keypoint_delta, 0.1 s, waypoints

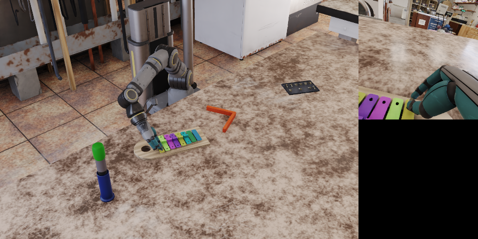R -99 928 1139, 51 86 2, 8 -2 -100, 0, tips 12 30 104, 13 47 105, 5 36 60. Base. Camera 967, -2 58 82, 100 3 0

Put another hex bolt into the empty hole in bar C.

R499503505503500492503499492t500503500i501498500m500500501 B500500500
